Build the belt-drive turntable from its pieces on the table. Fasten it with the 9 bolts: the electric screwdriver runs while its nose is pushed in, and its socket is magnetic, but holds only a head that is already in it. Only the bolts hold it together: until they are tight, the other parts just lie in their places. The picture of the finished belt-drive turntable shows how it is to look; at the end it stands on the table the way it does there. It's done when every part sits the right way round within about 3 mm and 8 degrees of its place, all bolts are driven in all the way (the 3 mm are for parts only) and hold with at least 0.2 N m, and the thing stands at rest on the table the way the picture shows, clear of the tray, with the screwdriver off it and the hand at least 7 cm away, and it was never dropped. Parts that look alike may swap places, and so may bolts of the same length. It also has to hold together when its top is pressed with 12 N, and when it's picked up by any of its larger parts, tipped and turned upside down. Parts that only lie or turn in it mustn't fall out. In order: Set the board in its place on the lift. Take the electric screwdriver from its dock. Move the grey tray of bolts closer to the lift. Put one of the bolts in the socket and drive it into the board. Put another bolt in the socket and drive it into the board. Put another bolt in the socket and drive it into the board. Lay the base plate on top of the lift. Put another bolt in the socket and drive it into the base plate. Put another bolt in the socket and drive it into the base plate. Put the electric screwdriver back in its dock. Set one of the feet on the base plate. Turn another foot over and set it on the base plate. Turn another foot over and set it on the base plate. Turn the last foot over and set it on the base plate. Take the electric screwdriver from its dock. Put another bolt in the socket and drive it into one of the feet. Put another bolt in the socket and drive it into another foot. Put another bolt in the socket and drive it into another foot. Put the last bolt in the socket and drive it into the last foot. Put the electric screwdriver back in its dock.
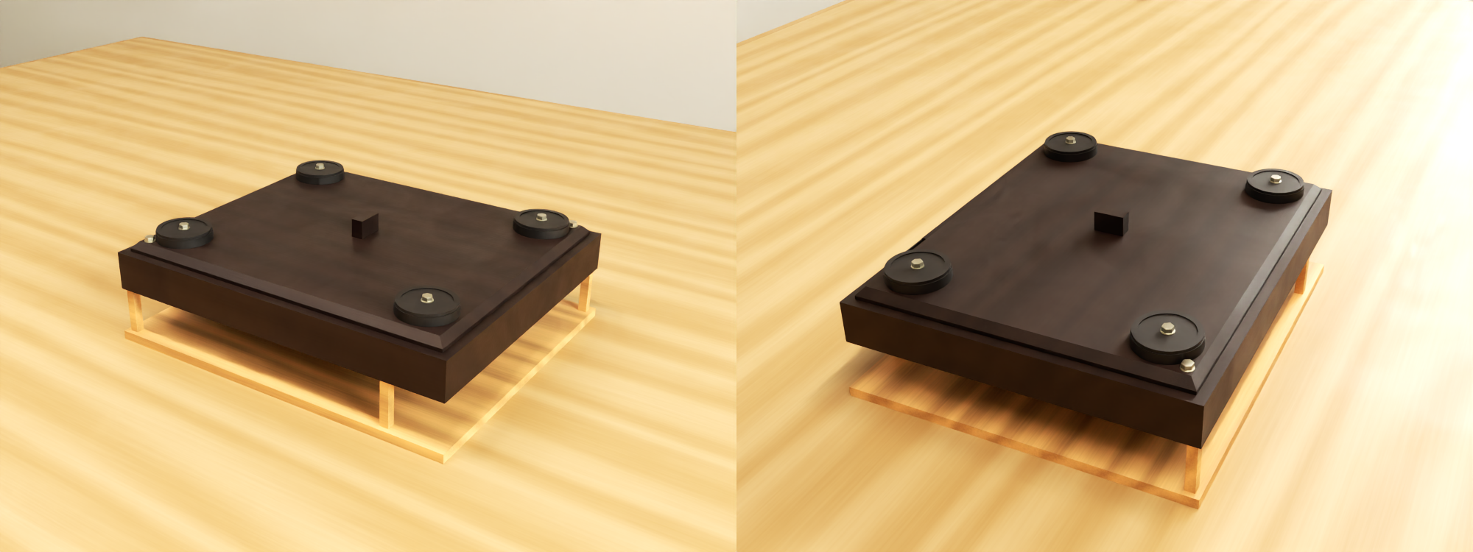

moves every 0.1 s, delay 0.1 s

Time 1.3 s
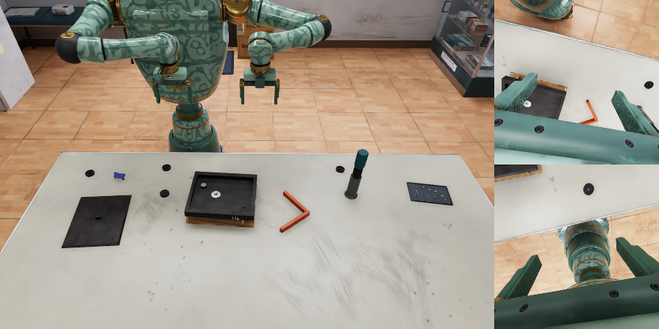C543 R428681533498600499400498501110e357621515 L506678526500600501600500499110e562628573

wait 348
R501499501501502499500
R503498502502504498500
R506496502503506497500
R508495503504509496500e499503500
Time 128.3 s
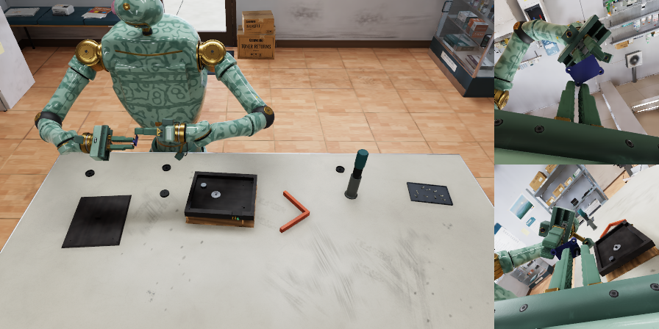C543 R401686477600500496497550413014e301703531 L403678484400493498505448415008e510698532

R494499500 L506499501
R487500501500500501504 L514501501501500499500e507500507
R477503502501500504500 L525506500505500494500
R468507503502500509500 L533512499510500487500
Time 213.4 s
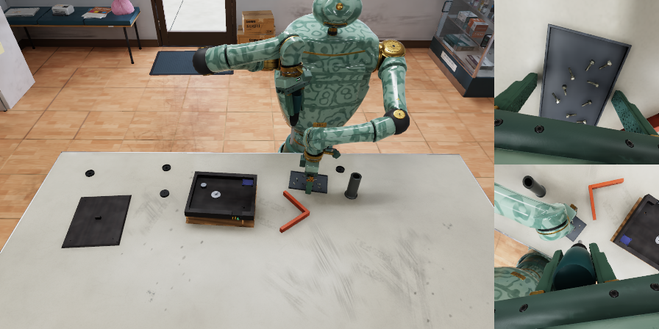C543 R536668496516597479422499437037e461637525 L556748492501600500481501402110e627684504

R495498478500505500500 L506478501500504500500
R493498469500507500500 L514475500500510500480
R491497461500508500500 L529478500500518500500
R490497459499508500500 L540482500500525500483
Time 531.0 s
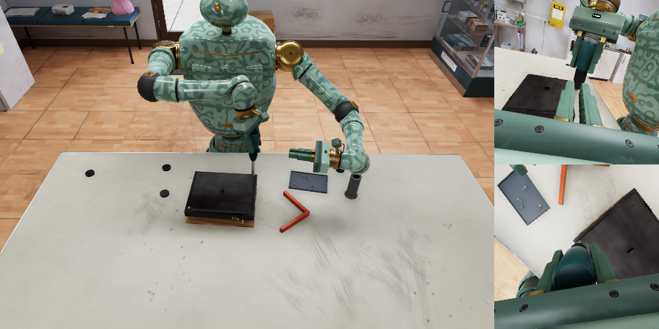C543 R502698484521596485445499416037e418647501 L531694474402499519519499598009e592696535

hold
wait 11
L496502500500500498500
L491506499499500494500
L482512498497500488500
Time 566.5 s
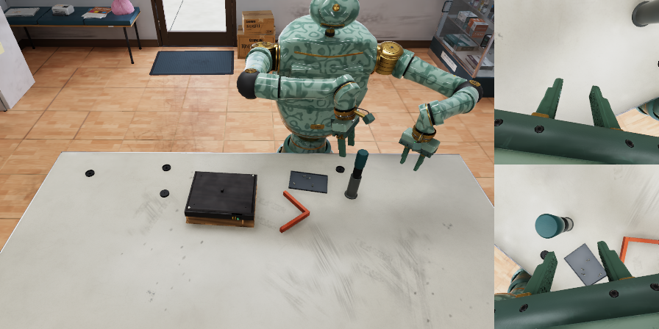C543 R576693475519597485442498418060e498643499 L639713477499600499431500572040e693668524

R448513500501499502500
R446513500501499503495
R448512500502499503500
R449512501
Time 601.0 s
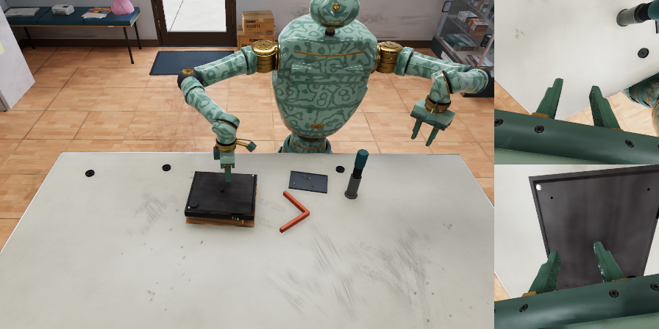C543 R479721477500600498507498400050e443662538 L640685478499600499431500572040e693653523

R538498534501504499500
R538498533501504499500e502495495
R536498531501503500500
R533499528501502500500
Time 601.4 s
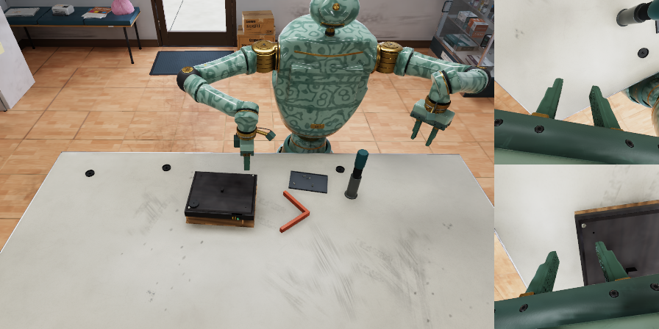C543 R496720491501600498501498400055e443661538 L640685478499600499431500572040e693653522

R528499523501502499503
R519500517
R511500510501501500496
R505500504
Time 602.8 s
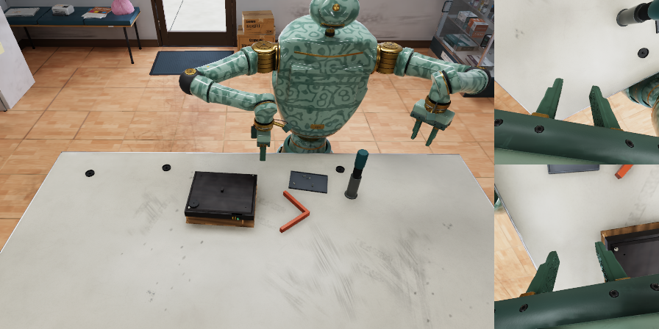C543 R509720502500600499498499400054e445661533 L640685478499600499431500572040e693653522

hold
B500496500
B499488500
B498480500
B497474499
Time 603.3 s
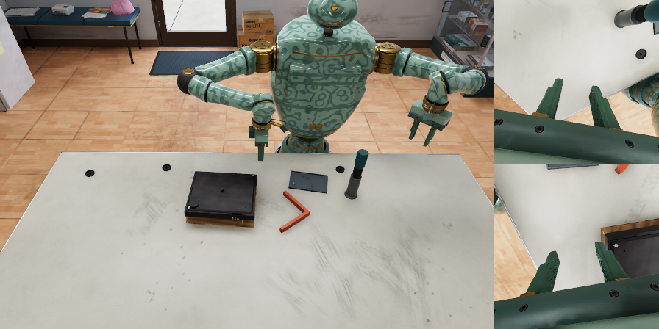C543 R506720502500600499498499400054e443661533 L637685478499600499431500572040e690653523

B497467499
B496461499
B495455499
B495450499
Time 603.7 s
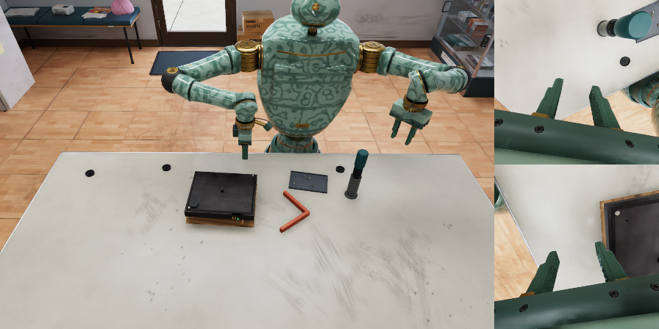C543 R490720504500600499497499400054e429660536 L621685480499600499431500573040e676653524

B495446500
B495444499
B494442499
B494440499
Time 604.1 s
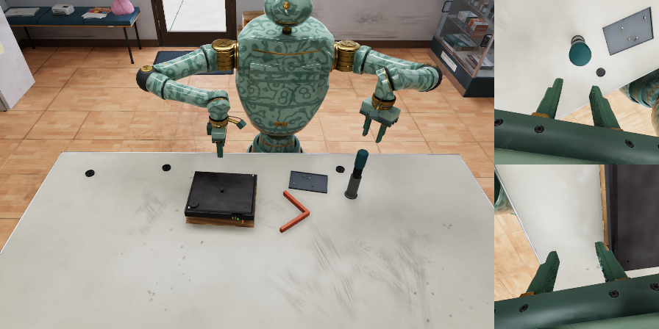C543 R466720507500600499497499400054e406661539 L597685483499600499431500573040e653653527

B494440499
B494442499
B495445499
B495449499
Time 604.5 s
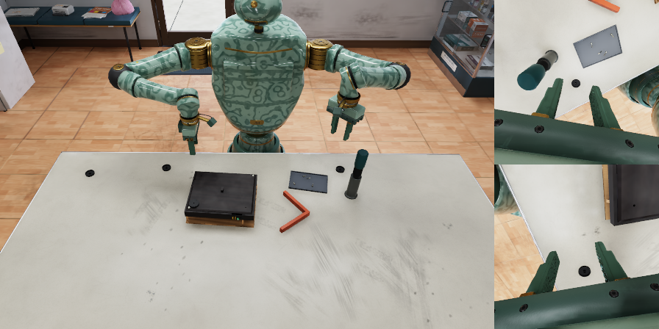C543 R440720511501600499497499400054e380661543 L571685486499600499432501573040e627653530

B495453499
B496459499
B497464499
B497471500
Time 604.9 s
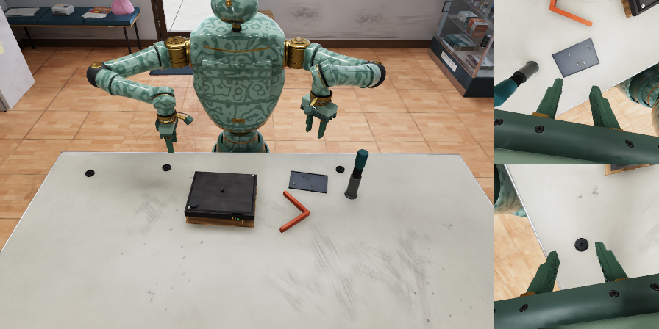C543 R420720514501600499497499400054e359661546 L551685488499600499432501573040e606653532

B498477500
B499486500
B499493500
hold
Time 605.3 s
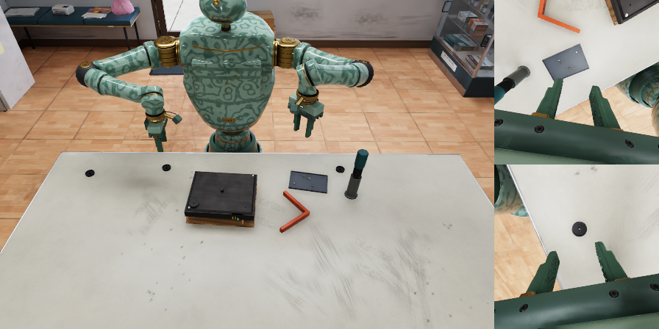C543 R412720515501600499497499400054e349661547 L542685489499600499432501573040e596653533

R501499501
hold
hold
hold
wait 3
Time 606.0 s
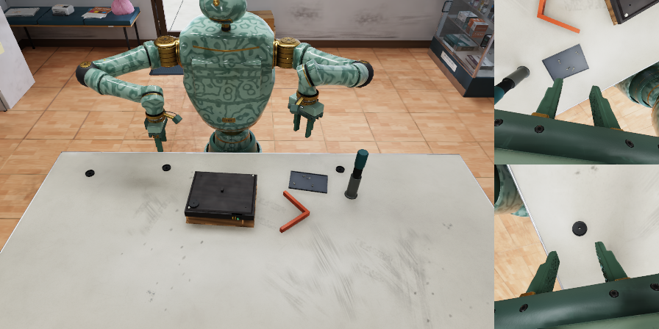C543 R412720515500600499496499400054e349660547 L542685489499600499432500573040e596653533

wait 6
R499503500
R499507500
R498514500
R498522499500499500500
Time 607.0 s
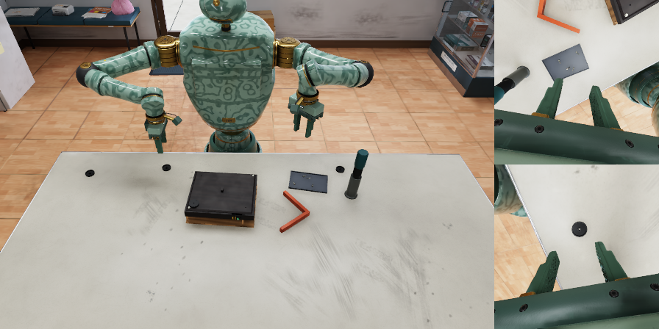C543 R412722515500600499497499400054e349661547 L542685489499600499432500573040e596653533

R498527499
R499528499
R500523500
R500515501
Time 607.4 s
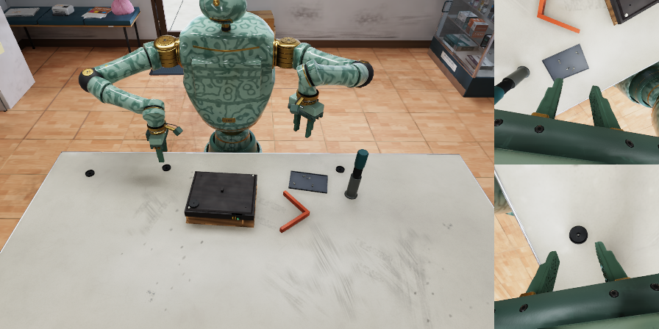C543 R411734514500600500497500400054e349667547 L542685489499600499432500573040e596653533

R500507502
hold
hold
hold
hold
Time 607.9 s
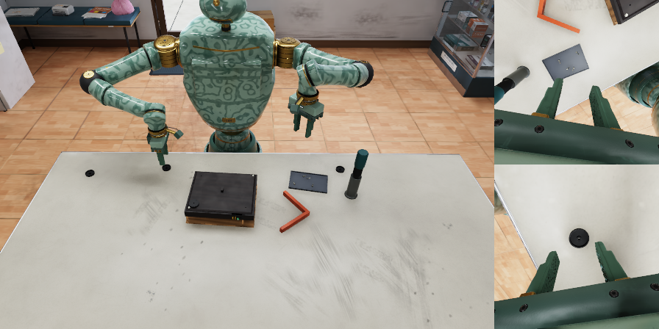C543 R411737514500600499497499400054e349669548 L542685489499600499432500573040e596653533

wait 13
R500500500500500500503
R500502500
R501506500500500500493
R502512499
R502516499499500500492
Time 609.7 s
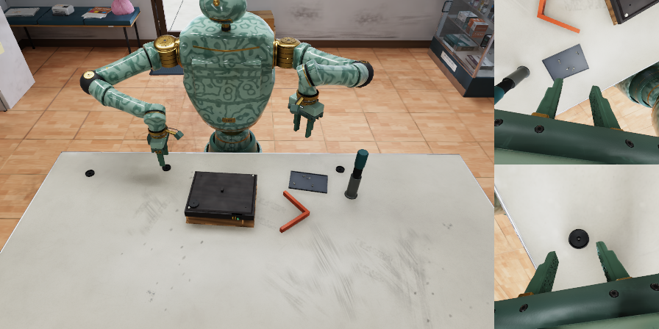C543 R411738514500600500497500400054e350670547 L542685489499600499432500573040e596653533

R502517499
R501516499
R500512500
R500509500500500500500
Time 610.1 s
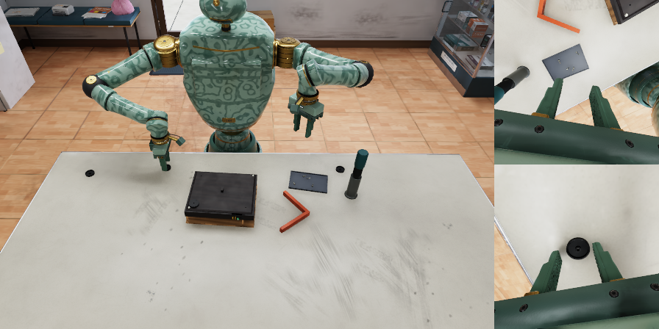C543 R412746514500600499497499400046e351674547 L542685489499600499432500573040e596653533

R500505501
hold
hold
hold
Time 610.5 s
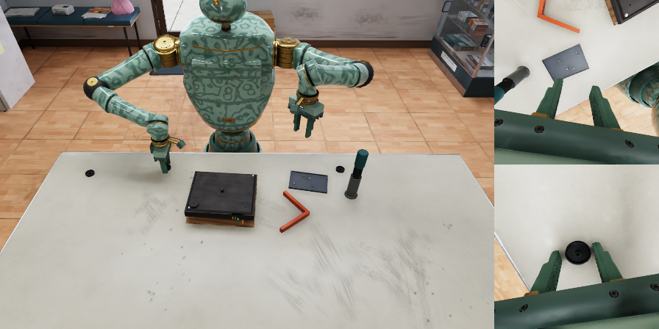C543 R412748514500600499497499400046e351675547 L542685489499600499432500573040e596653533

hold
hold
hold
hold
R500500500
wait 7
R500499500500500500493
hold
hold
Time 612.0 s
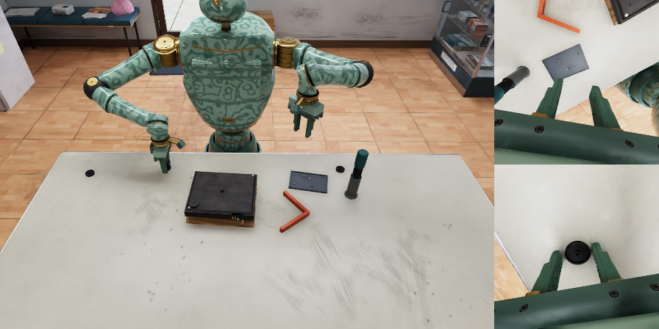C543 R412748513500600499497499400039e351675547 L542685489499600499432500573040e596653533

R500500501500500500493
hold
R500500501500500500493
hold
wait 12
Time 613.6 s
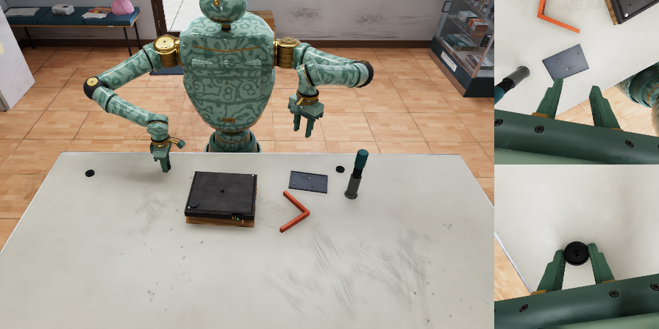C543 R412748514500600499497499400034e351675547 L542685489499600499432500573040e596653533

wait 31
R500495500 L496500500500501504500
R501489500 L490500499500501508505
R504479498500499498500 L480501498500502516500
R509470496500496494500 L471502497500504524500
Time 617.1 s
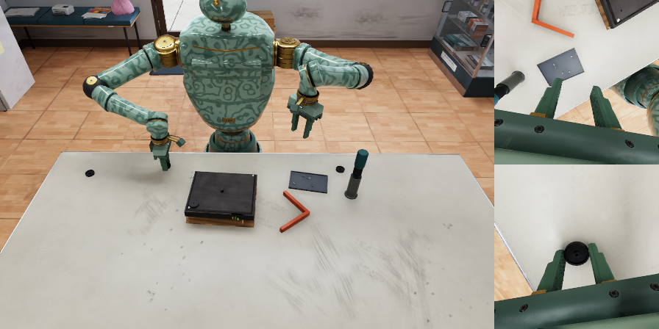C543 R412745513501600499498499400034e351674547 L539685489491600499433494574045e596655533

R520466492499491486500 L466501497499505529500
R533466487498486478500 L463499497498505533500
R540467484496483473500 L461499496498504534500
R541467483493482471500 L462499495498504534500
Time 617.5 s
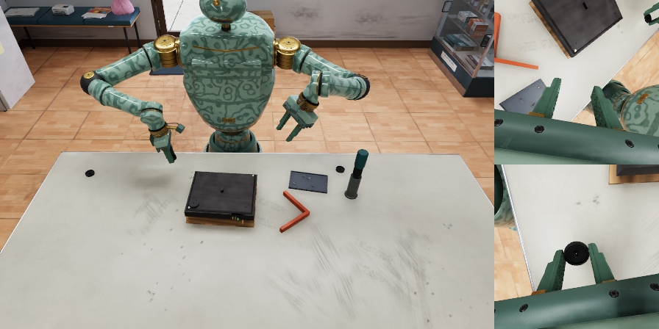C543 R423730509525597499513495401034e350670547 L524686488449586500447468579045e596667535

R541466483491483471500 L463498495497504534505
R541466483489484471500 L464496495496503534503
R541465481488485471500 L463496496496503534500e482549508
R539465480486486471500 L463496496496502534500
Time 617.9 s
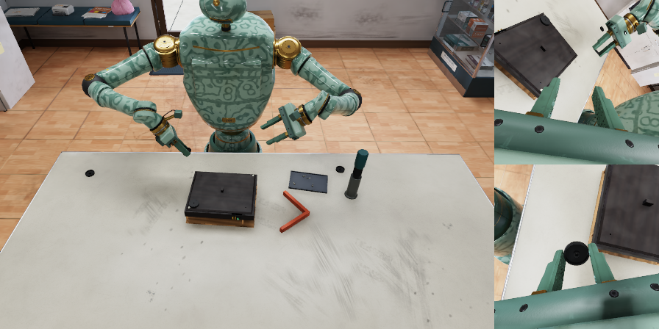C543 R441716501563578498531472409034e350673547 L508685485414551501472451583048e593684538

R538464481485488470500 L463495496496501534500
R538464482484490470500 L462495496496500532500
R538463482482492471500e520529491 L463497498497500523500
R537463482481493471500 L465499499498500513505
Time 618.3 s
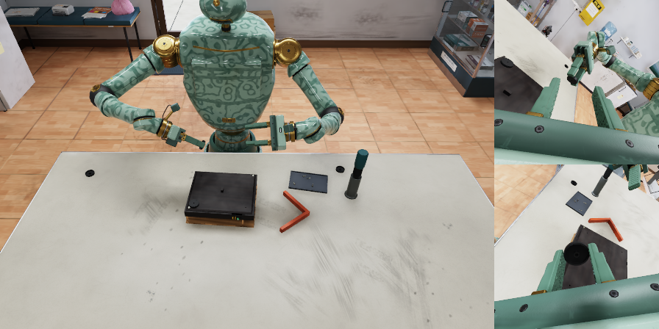C543 R457701492590544498528440425034e356682544 L492684484400507502498448586048e581705541

R534466484482495473500 L473499500499500506500
R531470485484498475500 L482500501
R523477489488500481500 L491500501500499500497
R514485494492500487500
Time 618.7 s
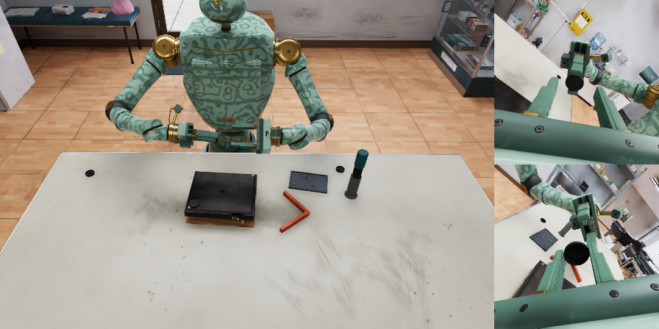C543 R472687485600507498505416445034e368696539 L482684483400499502502449586053e571711540

R507492497496500493500
hold
hold
hold
hold
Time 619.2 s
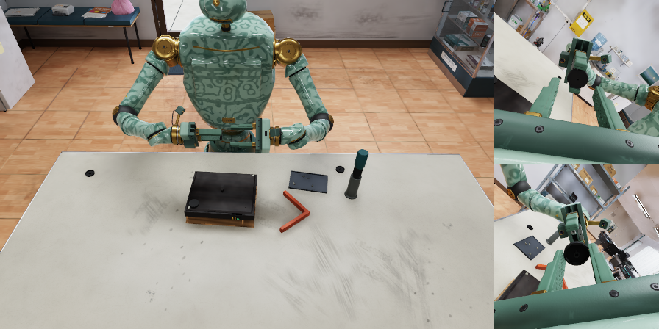C543 R474684484600499497497414450034e374702539 L481684484400500501501449586050e571711540

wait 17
L499499501499500500503
L496499501
L492499501500501500494
L487499501
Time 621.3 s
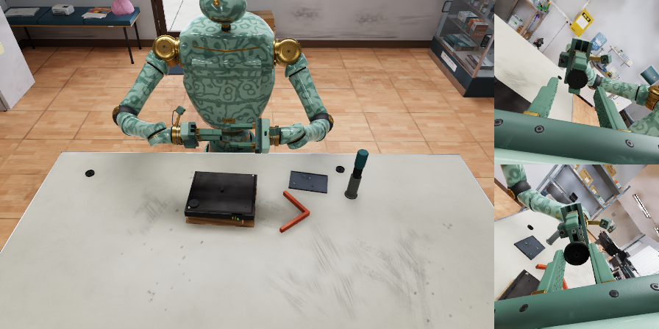C543 R474684484600499497498414450034e374702539 L481683484400500501501450587053e570712539

L484499501501500501500
L485498501
L489499501
L494499501
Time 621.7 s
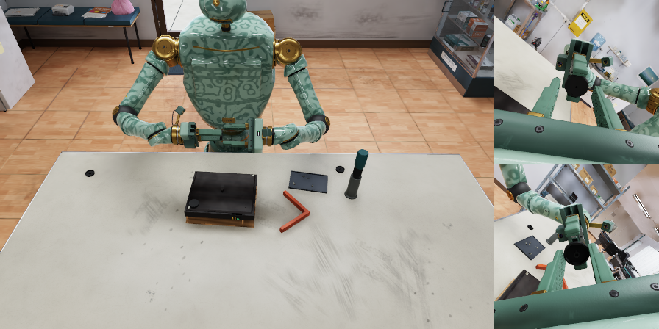C543 R474684484600499497498414450034e374702539 L475683484400499502502449586047e567712538

hold
hold
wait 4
L500500501500500500493
hold
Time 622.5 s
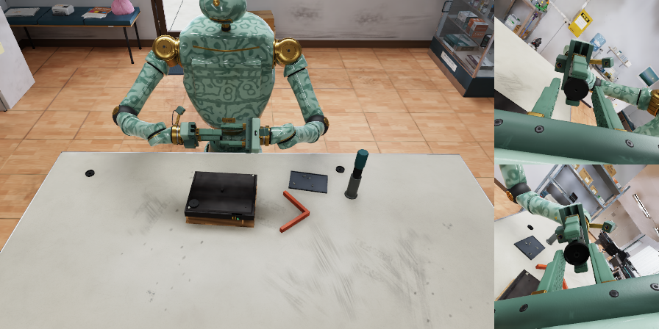C543 R474684484600499497498414450034e374702539 L473683484400499502502449586047e566712537

hold
L500499501500500500493
hold
L500499501500500500493
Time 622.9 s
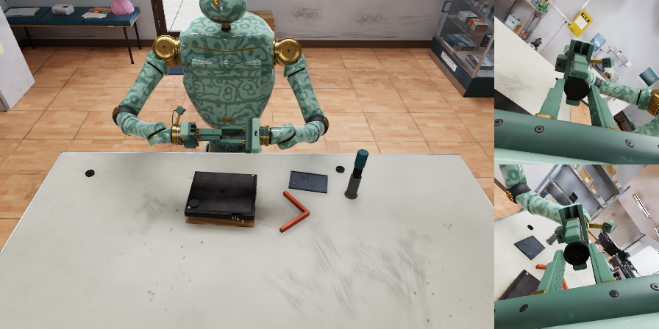C543 R474684484600499497498414450034e374702539 L473683484400499502502449586035e566712537

hold
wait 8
R500500501499500500514
R500500501499500500511
R500499501500500500500 L500499500500500500500
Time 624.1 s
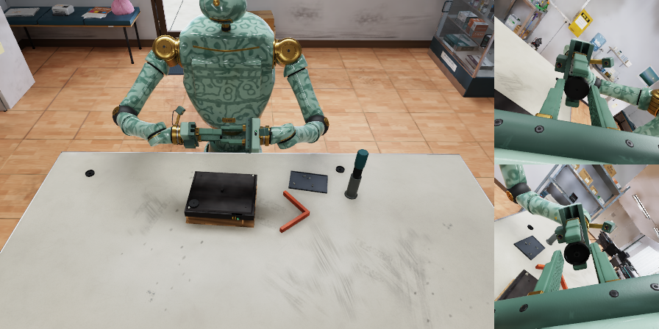C543 R474684484600498498497413450048e374702539 L473683484400499502502449586035e566712537

hold
hold
L500500501
hold
hold
R500500500
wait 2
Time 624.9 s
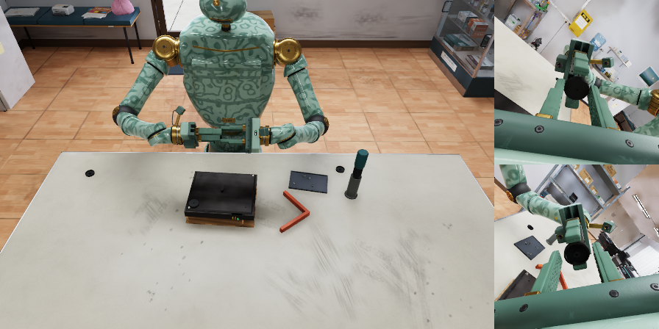C543 R474684484600498498497413450045e374702539 L473683484400499501502449586035e566712537

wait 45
R499499501 L501499501
R495500501 L505500501
R488501501e491496504 L510502500500500498500
R477503501499500502500 L517508500500500491500
R467505502498500505504 L521516501499500482500
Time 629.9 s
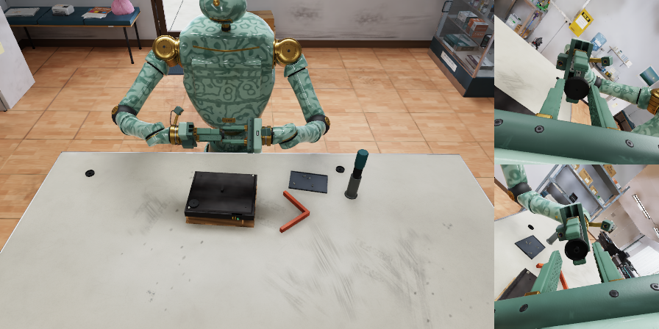C543 R472684484600498497497413450045e372701540 L475684484400500501501449586035e568712538

R459511505497500510500 L518523501499501473500
R454516507496499515500 L515526501499501468500e520465484
R451519508495498517500 L515527500499500466500
R452519508494498518500 L517527500499500466500
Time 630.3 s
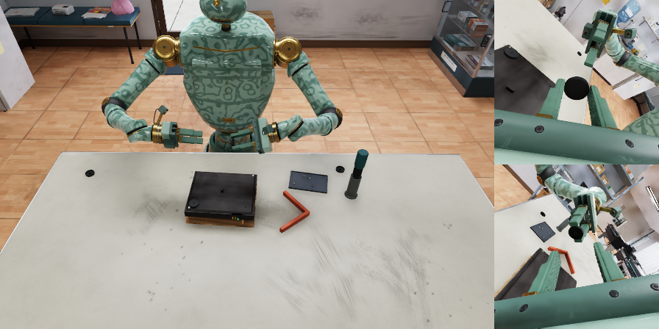C543 R454689486599513497510412454049e361695547 L483693484406535502484453587035e578700534

R451519508494498518500e475475517 L518526500500500466500
R449519507495498519500 L519526500500500466500
R448519507495497519500 L520525501499500466500
R450518508495496519500 L520524501499500466500
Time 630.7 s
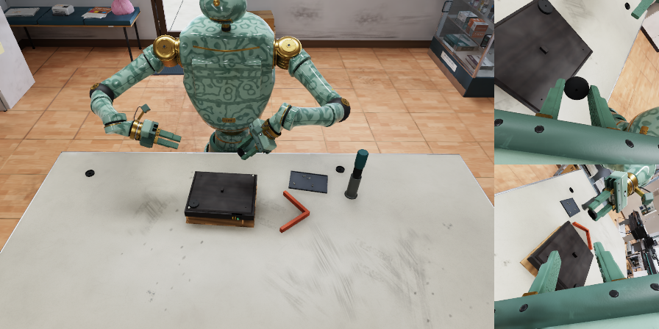C543 R433697489592538497534414461049e350685555 L491705484435576501463468587035e580685525

R450518508495496519500 L520523501499500466500
R449519508496496519500 L520523501499500467500
R447518508496496519500 L517526501499501472500
R446517509496496518505 L512528501500501480500
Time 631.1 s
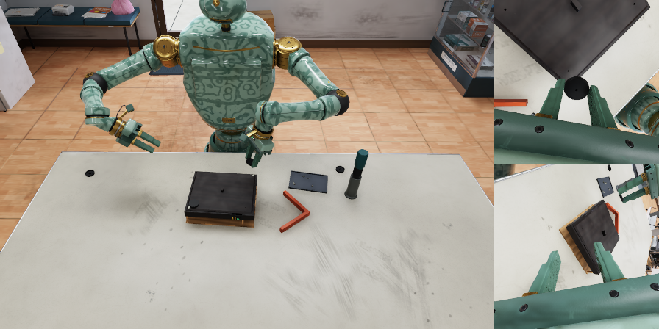C543 R411705492579562498559425469049e344678562 L500715484480598499452491587035e574672517

R446516509496495519500 L507524501500500489500
R447516508497495519500 L503515501
R447517508497495519497 L500507501
R448517508497495519500
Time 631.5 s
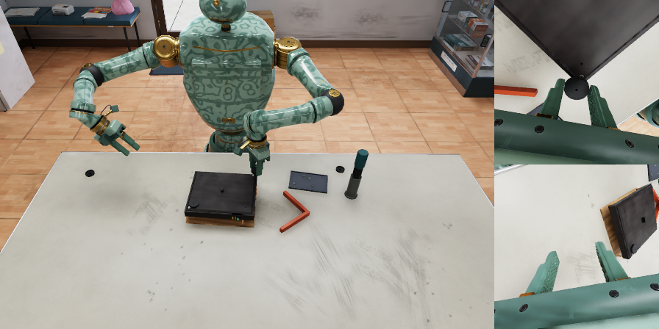C543 R387712496559581499578442478054e341672568 L503725484500600499452501588035e569671514

R448517508498495519500 L499500501
R447517508498494519500
R447517509499494519500
R447517510499494519500
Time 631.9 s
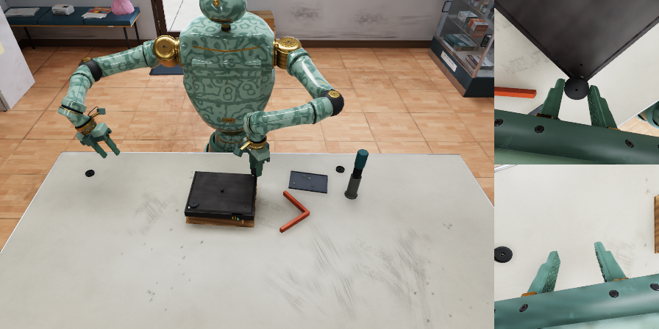C543 R364720500535594499593465486051e339669573 L503726484499600499452501588035e569672514

R447516509499494519505
R450517508500494518500
R463522505500496513500
R477527503500498509497
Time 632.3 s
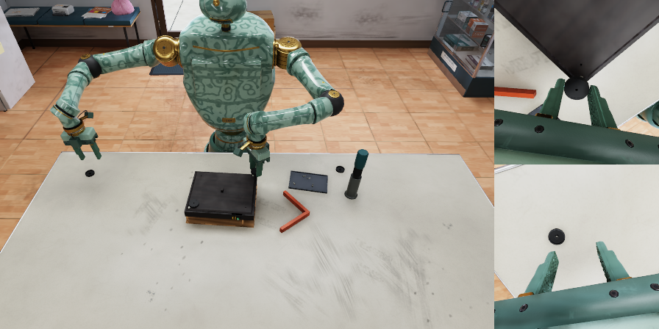C543 R342727503509600501599491495056e338667576 L503726484499600499452501588035e569672514

R489523501e501502499
R497515501499499502500
R500506501
hold
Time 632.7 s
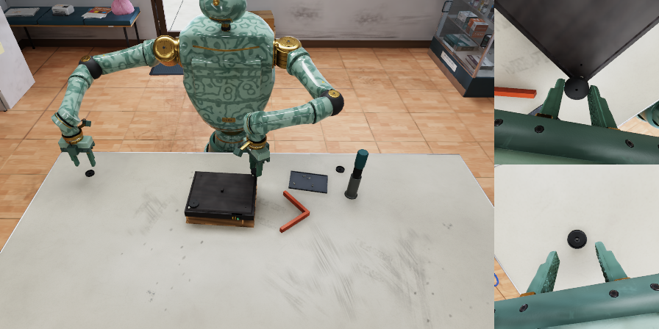C543 R336736504502600501600498497053e339668576 L503726484499600499452501588035e569671515

hold
hold
hold
R500500500
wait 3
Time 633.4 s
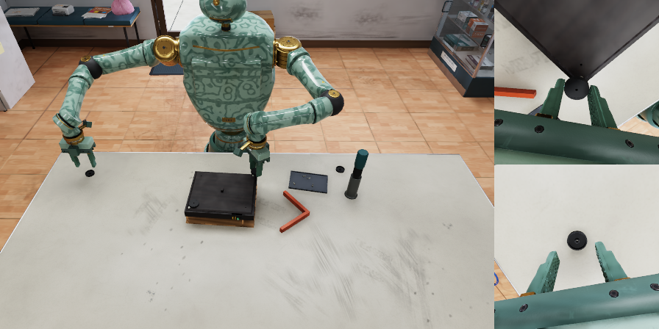C543 R336737504501600501600499498053e339668576 L503726484499600499452501588035e569671515

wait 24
L496500498
L491501496
L486503493
L484505491
